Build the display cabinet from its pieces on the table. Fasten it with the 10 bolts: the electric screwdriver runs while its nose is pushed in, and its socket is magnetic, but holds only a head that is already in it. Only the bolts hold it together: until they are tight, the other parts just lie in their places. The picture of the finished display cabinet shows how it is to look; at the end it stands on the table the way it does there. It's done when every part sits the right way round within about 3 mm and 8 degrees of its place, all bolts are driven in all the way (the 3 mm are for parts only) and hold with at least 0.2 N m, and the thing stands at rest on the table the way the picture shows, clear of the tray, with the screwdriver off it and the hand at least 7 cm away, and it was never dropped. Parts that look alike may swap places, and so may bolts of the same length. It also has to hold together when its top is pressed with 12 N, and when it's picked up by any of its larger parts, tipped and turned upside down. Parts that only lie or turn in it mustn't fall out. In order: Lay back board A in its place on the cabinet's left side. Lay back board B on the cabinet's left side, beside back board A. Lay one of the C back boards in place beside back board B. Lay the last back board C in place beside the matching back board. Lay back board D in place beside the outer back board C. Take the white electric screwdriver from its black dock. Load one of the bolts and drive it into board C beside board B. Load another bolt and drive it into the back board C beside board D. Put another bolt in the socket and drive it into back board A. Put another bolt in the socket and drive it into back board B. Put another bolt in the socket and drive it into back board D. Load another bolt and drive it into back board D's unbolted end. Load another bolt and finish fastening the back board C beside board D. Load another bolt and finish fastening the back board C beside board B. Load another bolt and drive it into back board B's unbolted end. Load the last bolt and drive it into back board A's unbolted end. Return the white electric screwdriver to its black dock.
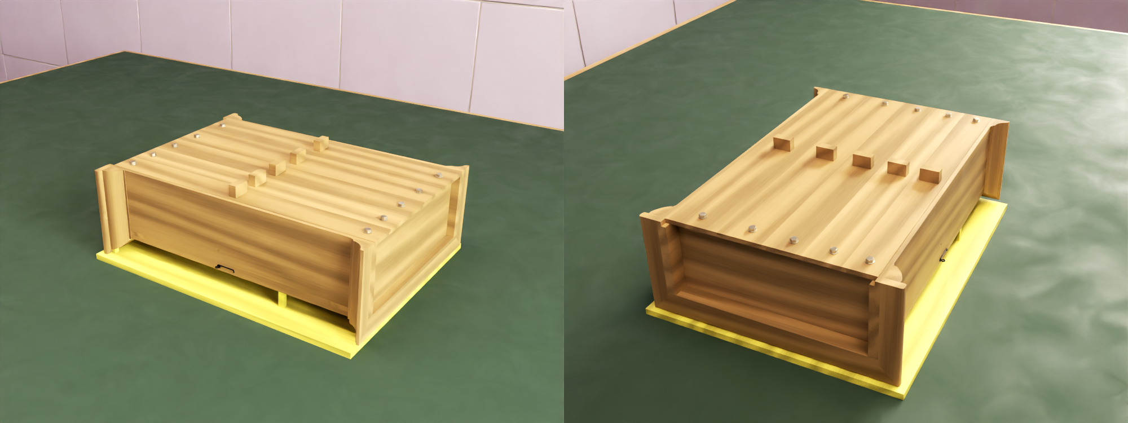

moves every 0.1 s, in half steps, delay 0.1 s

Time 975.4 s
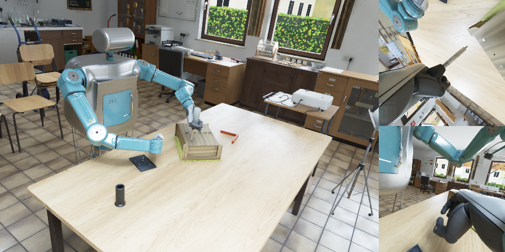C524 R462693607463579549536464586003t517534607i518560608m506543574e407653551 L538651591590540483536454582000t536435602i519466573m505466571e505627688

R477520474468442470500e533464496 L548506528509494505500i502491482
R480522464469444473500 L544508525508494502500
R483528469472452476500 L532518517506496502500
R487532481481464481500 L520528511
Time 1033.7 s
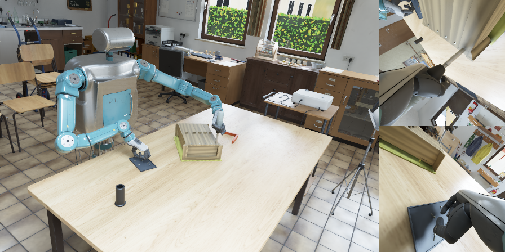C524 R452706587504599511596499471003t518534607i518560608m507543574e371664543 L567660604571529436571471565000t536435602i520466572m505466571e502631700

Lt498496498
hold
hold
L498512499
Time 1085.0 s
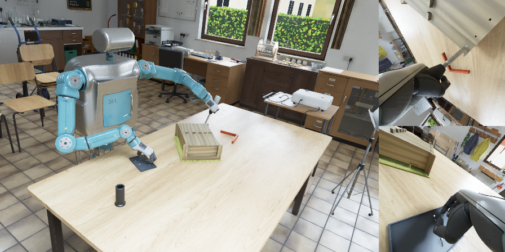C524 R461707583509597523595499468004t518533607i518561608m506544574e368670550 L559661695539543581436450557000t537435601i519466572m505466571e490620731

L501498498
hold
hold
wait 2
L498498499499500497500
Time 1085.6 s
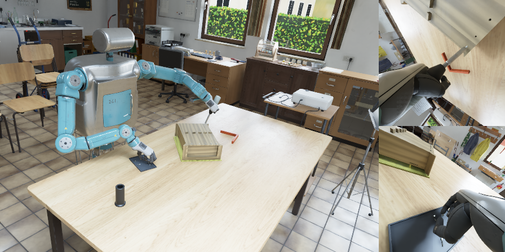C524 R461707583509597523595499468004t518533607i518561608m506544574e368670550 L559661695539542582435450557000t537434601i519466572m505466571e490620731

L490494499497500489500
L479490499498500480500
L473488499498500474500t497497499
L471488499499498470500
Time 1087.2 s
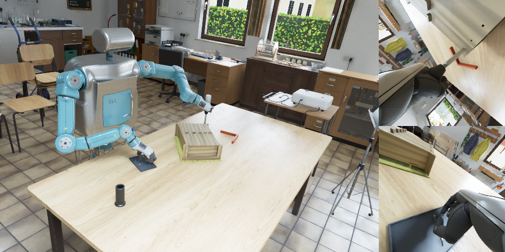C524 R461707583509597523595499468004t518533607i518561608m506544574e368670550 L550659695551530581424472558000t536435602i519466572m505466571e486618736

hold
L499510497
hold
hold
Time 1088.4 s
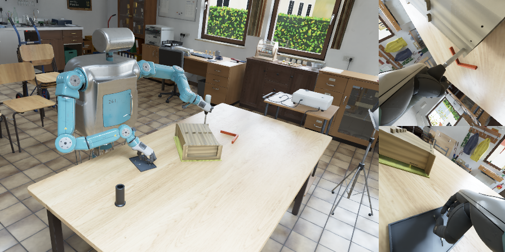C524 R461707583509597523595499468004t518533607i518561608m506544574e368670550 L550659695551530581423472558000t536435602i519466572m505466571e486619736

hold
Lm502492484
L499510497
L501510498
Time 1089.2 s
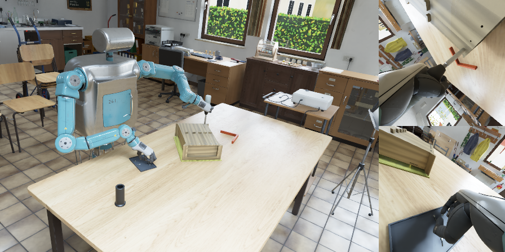C524 R461707583509597523595499468004t518533607i518561608m506544574e368670550 L550660695551530581423472558000t537435602i520466572m506466571e487619736

Lm501492484
hold
hold
hold
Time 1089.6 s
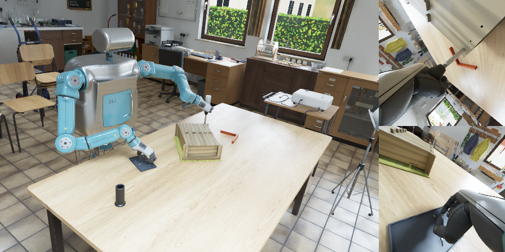C524 R461707583509597523595499468004t518533607i518561608m506544574e368670550 L550660695551530581424472558000t537435602i520466572m506466571e487619736

hold
hold
hold
L499508497
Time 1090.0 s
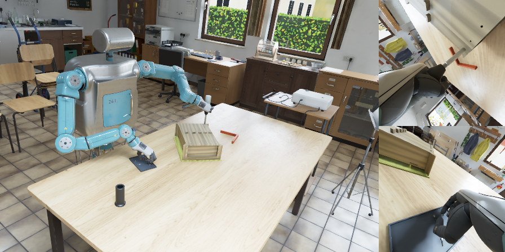C524 R461707583509597523595499468004t518533607i518561608m506544574e368670550 L550660695551530581423472558000t537435602i520466572m506466571e487619736

Lt497495497
L499510497
Lm500492484
hold
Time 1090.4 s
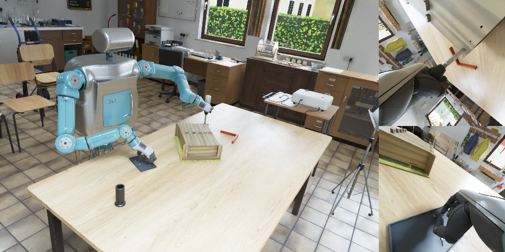C524 R461707583509597523595499468004t518533607i518561608m506544574e368670550 L550660695551529581423472558000t537435602i520466572m505466571e487619736

hold
L501510498502500501500
hold
hold
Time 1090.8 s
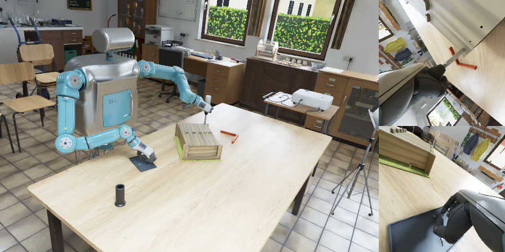C524 R461707583509597523595499468004t518533607i518561608m506544574e368670550 L550660695550529581423472558000t537435602i520466572m505466571e487619735

hold
Lm501492484
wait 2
L498504499
L500498500
L501496498
L501498498t498495497
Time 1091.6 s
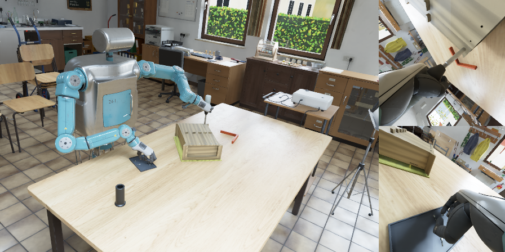C524 R461707583509597523595499468004t518533607i518561608m506544574e368670550 L550659695550529581423472558000t537435602i520466572m505466571e487619736

L499500497
Lm502492484
L501494498i502490484
L501486498
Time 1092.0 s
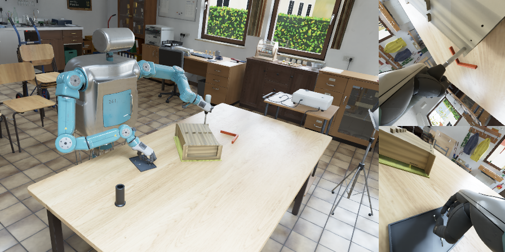C524 R461707583509597523595499468004t518533607i518561608m506544574e368670550 L550659695550529581423471558000t537435602i520466572m506466571e487619735

L500474500
L500466500
L499478502m501492484
hold
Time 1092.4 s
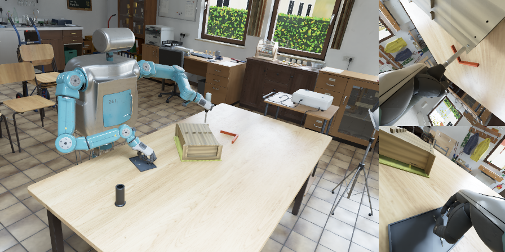C524 R461707583509597523595499468004t518533607i518561608m506544574e368670550 L550654695551528581423472558000t537435602i520466572m506466571e487617736

L500498500t497496497m500492484
hold
hold
hold
hold
hold
hold
Lt497497499
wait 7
Lt497497499
hold
hold
hold
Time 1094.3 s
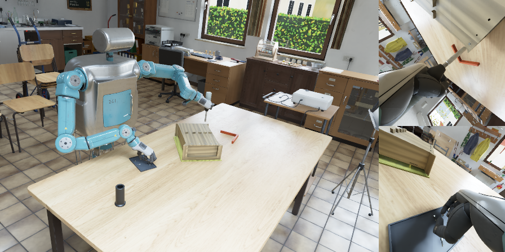C524 R461707583509597523595499468004t518533607i518561608m506544574e368670550 L550654695550528582423471557000t536435602i519466572m505466571e487617736

Li502490483
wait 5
L499482491497502501500
L496460480497506501500
L490456453497514501500
L481468422499522502500
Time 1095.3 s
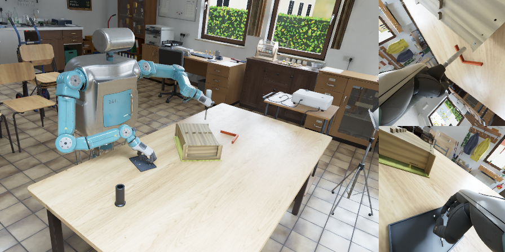C524 R461707583509597523595499468004t518533607i518561608m506544574e368670550 L550648690555529578427472562000t536435602i519466572m505466571e487617735

L476478401500526500500
L474484394500528500500
L474484394500528500500
L475482397498528499500e526536439
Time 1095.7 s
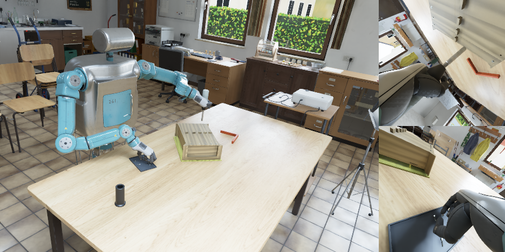C524 R461707583509597523595499468004t518533607i518561608m506544574e368670550 L545644668570529566441471575000t536435602i519466572m505466571e493628724

L479482398497528501500
L479482398499528502500t498496498
L477480402500530500500
L474478405498530499500
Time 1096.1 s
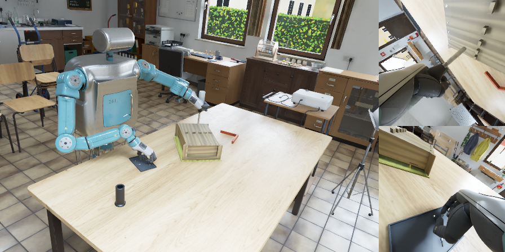C524 R461707583509597523595499468004t518533607i518561608m506544574e368670550 L540640645582529549458471586000t537435602i519466572m505466571e498634710

L472476405497528501500
L474478401499528502500
L476480400499530502500
L480480401499530502500e513496435
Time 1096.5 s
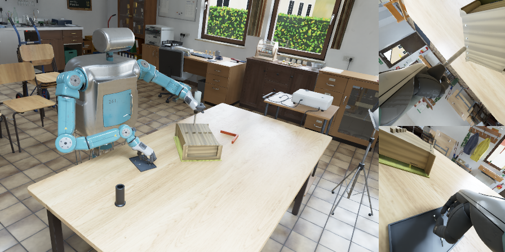C524 R461707583509597523595499468004t518533607i518561608m506544574e368670550 L535636623591529531477471593000t537435602i519466572m505466571e501636695

L482478401499530502500
L484476402497530501500
L481476403497530501500
L479476405499528502500
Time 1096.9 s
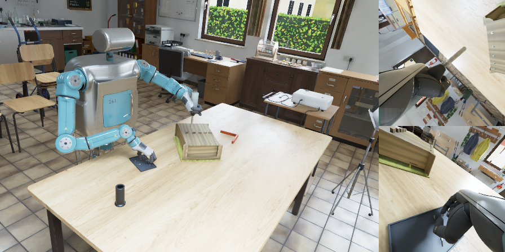C524 R461707583509597523595499468004t518533607i518561608m506544574e368670550 L531631600595529511498471596000t537435602i519466572m505466571e502635681

L480478401499528502500
L483482398499530502500
L481482399499530502500
L476478400497530501500
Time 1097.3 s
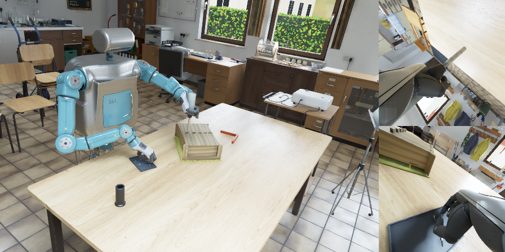C524 R461707583509597523595499468004t518533607i518561608m506544574e368670550 L527627578595529491518471594000t537435602i519466572m505466571e501632667

L477478408497528501500
L481482424499524502500
L488488446499518502500i503491483
L494492462499514502500
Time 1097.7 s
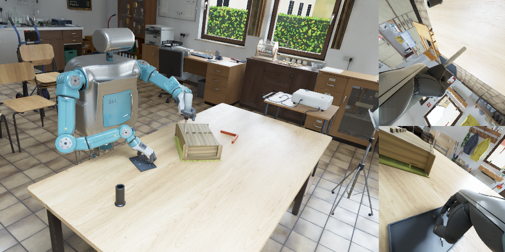C524 R461707583509597523595499468004t518533607i518561608m506544574e368670550 L523623560592529475533471590000t537435602i520466572m505466571e499628656

L499496479
hold
hold
hold
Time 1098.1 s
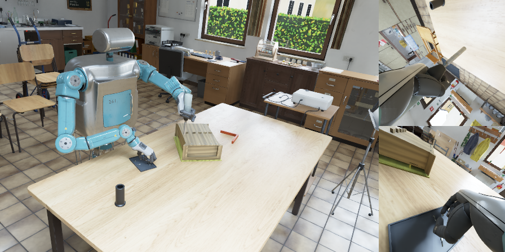C524 R461707583509597523595499468004t518533607i518561608m506544574e368670550 L522623557591529472536472589000t537435602i520466572m505466571e499627655

hold
Li502491483
hold
hold
Lm501491484
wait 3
L498500499502500501500
Lt497496497
L500498500
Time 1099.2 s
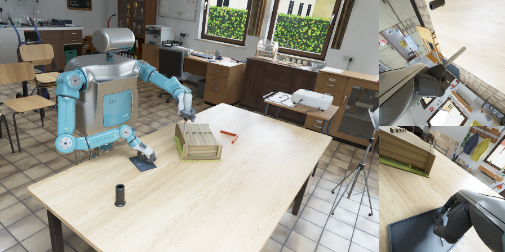C524 R461707583509597523595499468004t518533607i518561608m506544574e368670550 L522623557592529472536471589000t537435602i520466572m506466571e499627655

hold
hold
hold
Lt497497499
hold
hold
hold
hold
hold
Li501491483
hold
Lt497497499
hold
hold
hold
Li502491483
hold
hold
hold
Lm500492484
hold
hold
hold
Li503491483
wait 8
Lm501491484
hold
hold
Lt498496498
hold
hold
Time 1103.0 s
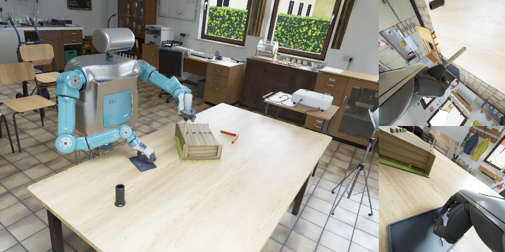C524 R461707583509597523595499468004t518533607i518561608m506544574e368670550 L523623557591529472536471589000t537435602i520466572m505466571e499627655

hold
hold
hold
Li502491483
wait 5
R501502504
R501506509
R501508509
R500510506
R500510506
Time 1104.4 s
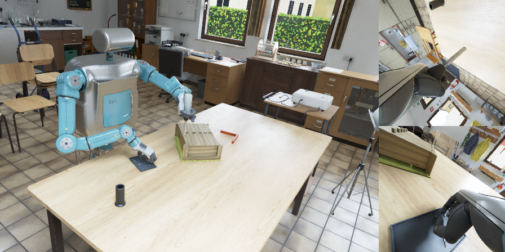C524 R461708584509597523595499468004t518533607i518561608m506544574e368671552 L523623557592529472536471589000t537435602i520466572m505466571e499627655

R498510506
R499510504
R500510500
R500508500
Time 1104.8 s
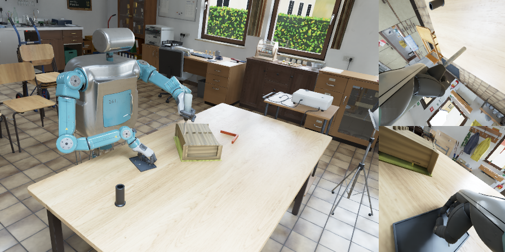C524 R461710585509597523595499468004t518533607i518561608m506544574e368671553 L523623557592529472536471589000t537435602i520466572m505466571e499627655

R498506499
R498504499
R499504497
hold
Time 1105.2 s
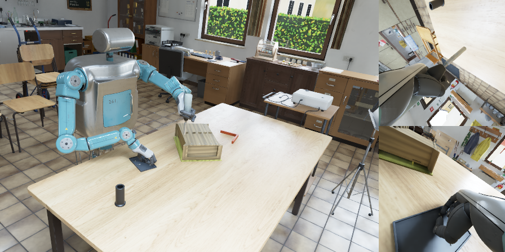C524 R461712585509597523595499468004t518533606i518561608m506544574e367672553 L523623557592529472536471589000t537435602i520466572m505466571e499627655

R500506500
R500508500
R500500500
Ri499500500
R500500500
hold
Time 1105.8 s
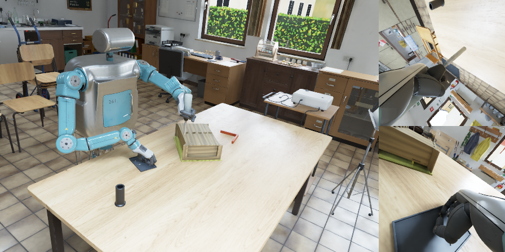C524 R461712585509597523595499468004t518533606i518561608m506544574e367672553 L523623557591529472536471589000t537435602i520466572m505466571e499627655

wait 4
Rt500504500i501495500
hold
Ri501495500
Rt500502500i500495500 Li501491483
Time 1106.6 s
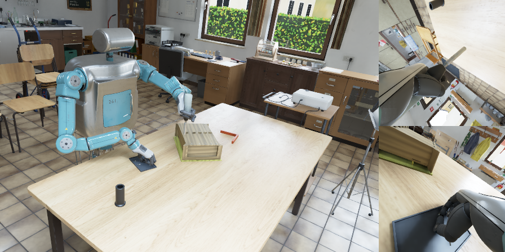C524 R461712585509597523595499468000t518537606i519556608m506544574e367672553 L523623557592529472536471589000t537435602i520466572m505466571e499627655

Ri500495500
Rt499502500
Rt499503500 Lt497496498
Rt500501500
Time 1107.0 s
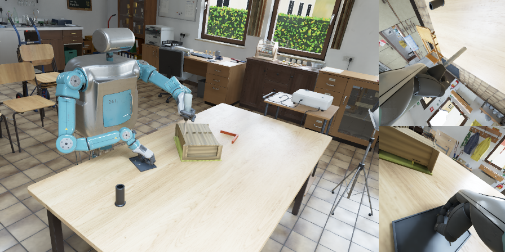C524 R461712585509597523595499468000t517539606i519552608m506544574e367672553 L523623557592529472536471589000t536435602i519466572m505466571e499627655

Rt500500499i500498498m500500499
R500502500t501501499i501497498m500500497 Li502491483
R500498500t501502499i501496498
R500490500m500500497
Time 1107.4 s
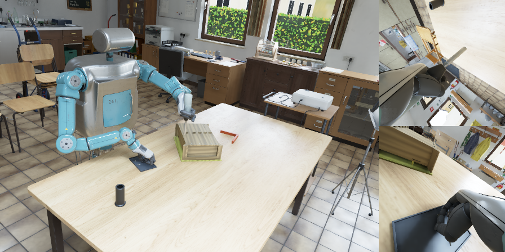C524 R461712585509597523595499468000t518539606i519551608m506544572e367672553 L523623557591529472536471589000t536435602i519466572m505466571e499627655

R502484501t500502499m500500497
R502480501m500500497
R502484501m500500497
Rm500500497
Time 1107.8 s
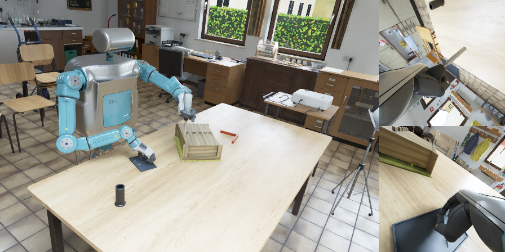C524 R461708585509597523595499468000t518538606i520551608m506544568e368671552 L523623557592529472536471589000t536435602i519466572m505466571e499627655

R499498502 Li503491483
hold
hold
R500500500
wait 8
Lt498496498
hold
hold
hold
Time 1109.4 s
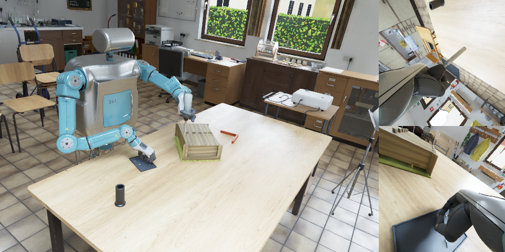C524 R461708585509597523595499468000t518538606i520551608m506544566e368671552 L523623557592529472536471589000t537435602i520466572m505466571e499627655

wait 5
Li502491482
hold
hold
hold
R502500501503500499500
R515496499506502494500
R527492496512506489500 L497500501
R538484494517508487500
R544480489520508483500 L497498501
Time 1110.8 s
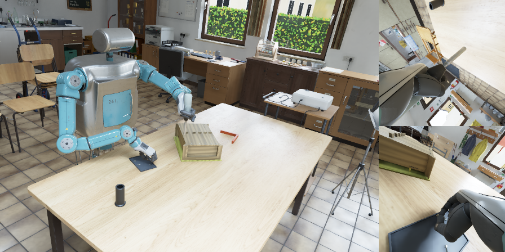C524 R466707585515594529594496466000t518538606i520551608m506544566e369671553 L522623557591529472536471589000t537435602i520466572m505466571e499627655

R545476490521508482500i500498499
R543476491523508482500
R542474493523508482500 L500498500
R543474491523508482500 Li502490483
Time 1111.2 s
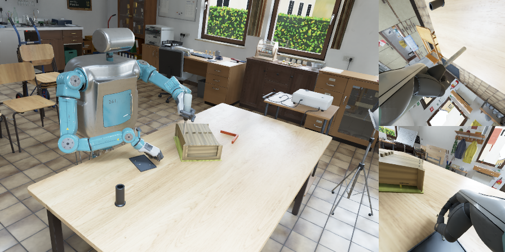C524 R476701583529586543591490459000t518538606i519551608m506544566e371672553 L522623557592529472536471589000t537435602i520466572m505466571e499627655

R542474488524506485500
R540474488524506485500
R539472490525506483500
R537470491524504485500
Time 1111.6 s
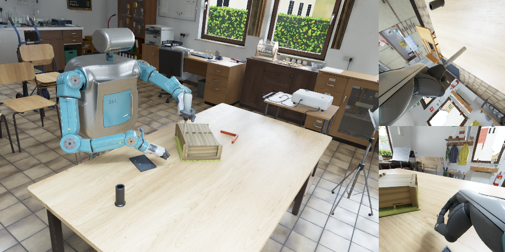C524 R486695581541573555587487453000t518538606i519551608m506544566e375671554 L522623557592529472536471589000t537435602i519466572m505466571e499627655

R533468488524504485500t501503499i501497498
R532468487526504485500
R530468487526502485500
R530468485526500485500
